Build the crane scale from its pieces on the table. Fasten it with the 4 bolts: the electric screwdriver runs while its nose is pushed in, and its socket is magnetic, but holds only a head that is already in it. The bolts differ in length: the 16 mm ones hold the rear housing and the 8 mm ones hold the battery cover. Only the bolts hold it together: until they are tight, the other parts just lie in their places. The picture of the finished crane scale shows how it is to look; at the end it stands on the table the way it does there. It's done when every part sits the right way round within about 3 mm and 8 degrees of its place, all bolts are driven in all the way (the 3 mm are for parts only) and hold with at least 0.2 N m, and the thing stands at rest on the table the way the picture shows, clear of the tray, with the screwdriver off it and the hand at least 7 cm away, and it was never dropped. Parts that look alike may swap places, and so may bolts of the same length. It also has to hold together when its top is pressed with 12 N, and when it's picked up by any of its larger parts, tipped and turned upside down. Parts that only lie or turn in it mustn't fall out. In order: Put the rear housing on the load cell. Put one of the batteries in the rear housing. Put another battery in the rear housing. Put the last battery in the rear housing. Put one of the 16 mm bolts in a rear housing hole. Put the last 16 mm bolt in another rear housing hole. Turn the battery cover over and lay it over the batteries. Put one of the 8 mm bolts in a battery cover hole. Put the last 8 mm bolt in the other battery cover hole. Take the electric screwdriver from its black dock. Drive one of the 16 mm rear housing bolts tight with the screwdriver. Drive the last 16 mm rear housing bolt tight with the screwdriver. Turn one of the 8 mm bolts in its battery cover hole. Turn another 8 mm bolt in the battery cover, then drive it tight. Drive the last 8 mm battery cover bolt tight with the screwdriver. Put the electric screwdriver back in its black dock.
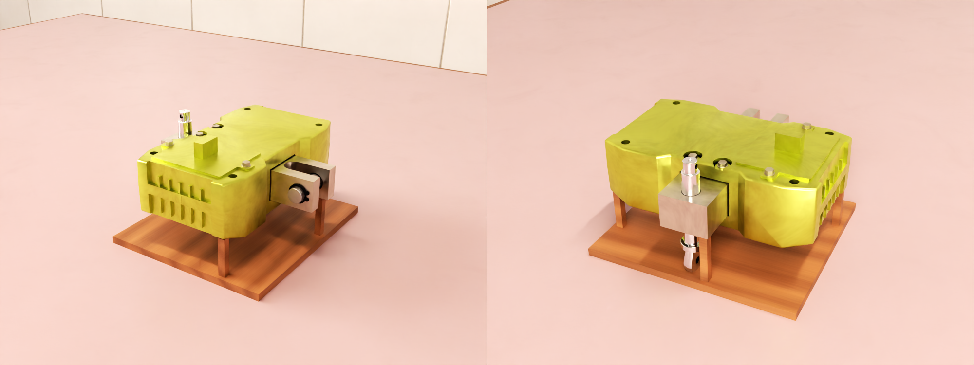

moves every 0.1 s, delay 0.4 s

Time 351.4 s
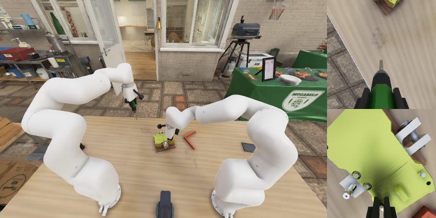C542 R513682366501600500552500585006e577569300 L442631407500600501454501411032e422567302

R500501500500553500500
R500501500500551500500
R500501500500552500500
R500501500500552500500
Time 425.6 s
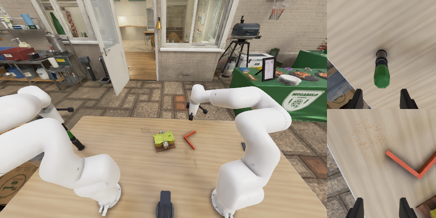C542 R558667409501600500460500408050e577573309 L334643361499600499580501440052e411565288

hold
hold
hold
hold
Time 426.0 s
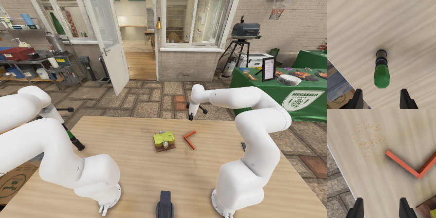C542 R558667409501600500460500408050e577573309 L334643361499600499580501440052e411565288

done
